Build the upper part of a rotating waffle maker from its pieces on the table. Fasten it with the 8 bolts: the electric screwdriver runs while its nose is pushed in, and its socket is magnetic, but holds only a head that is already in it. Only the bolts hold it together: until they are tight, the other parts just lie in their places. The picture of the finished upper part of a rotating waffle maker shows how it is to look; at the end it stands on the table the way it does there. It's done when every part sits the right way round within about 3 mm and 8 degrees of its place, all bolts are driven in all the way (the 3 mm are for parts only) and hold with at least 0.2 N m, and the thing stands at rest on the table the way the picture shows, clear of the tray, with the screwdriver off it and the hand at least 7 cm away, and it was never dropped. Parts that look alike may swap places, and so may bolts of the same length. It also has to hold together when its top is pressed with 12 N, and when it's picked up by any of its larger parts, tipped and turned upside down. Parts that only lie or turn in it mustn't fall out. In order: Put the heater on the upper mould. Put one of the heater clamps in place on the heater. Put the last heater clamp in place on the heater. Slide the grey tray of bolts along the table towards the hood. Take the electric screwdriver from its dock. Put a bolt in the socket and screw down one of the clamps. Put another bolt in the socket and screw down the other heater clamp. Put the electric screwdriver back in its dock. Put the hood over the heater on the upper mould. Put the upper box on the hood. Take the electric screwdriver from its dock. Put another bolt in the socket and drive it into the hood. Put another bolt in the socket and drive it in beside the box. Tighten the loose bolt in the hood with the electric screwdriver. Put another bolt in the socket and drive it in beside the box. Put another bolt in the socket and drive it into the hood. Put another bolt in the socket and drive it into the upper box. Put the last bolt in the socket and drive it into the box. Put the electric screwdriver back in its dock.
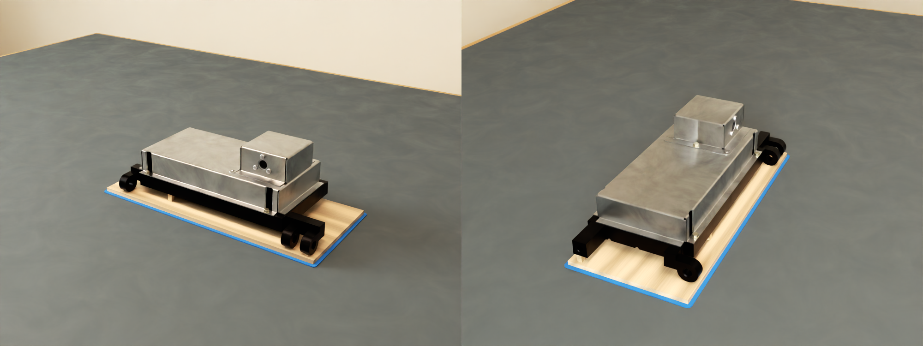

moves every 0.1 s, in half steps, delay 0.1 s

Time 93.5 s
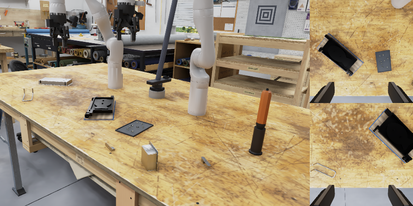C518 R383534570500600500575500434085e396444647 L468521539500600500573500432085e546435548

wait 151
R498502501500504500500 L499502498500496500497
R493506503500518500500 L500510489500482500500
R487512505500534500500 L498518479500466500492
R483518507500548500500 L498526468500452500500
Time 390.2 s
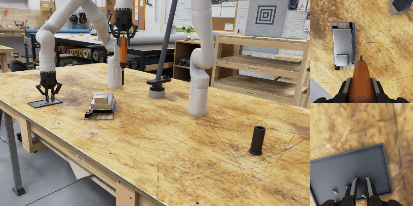C518 R364604570500600501583500556016e401463603 L464526553500600501600500510032e542436545

R492500512
R492500512
R492500512
hold
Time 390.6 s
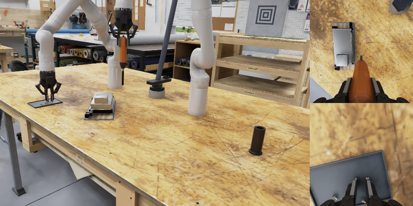C518 R362604573500600501583500556016e400463605 L464526553500600501600500510032e542436545

R500498500
R502494495
R505488491500500500495
R513488484500496500500
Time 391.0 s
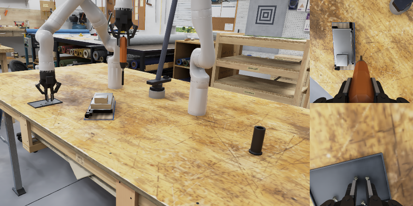C518 R362604573500600501583500556016e400462605 L464526553500600501600500510032e542436545

R524490475500488500492
R532496467500482500500
R533498465500478500494
R532500467500478500500
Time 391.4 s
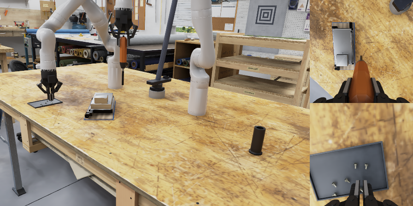C518 R367602568500600500577500563000e404462603 L464526553500600501600500510032e541436545

R527500471500482500500
R518500482500488500500
hold
hold
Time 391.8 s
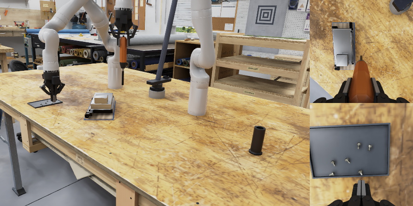C518 R372602563500600501570500572000e406463602 L464526553500600501600500510032e541436545

hold
hold
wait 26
R500502500
R500510500
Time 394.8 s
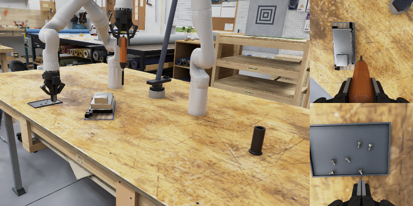C518 R372602563500600500569500572000e406463602 L464526553500600501600500510032e542436545

R499516503
R497514503
R493506505
R490502508
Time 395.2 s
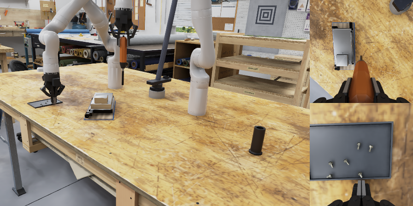C518 R372604563500600501569500572000e405464601 L464526553499600501600500510032e542436545

R489500511
R489500511
R491500510
R489500511
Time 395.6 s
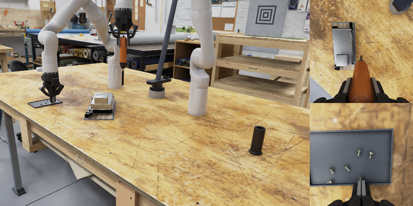C518 R370605565500600500569500572000e404464602 L464526553499600501600500510032e542436545

R489500511
R489500511
R489500511
R489500509
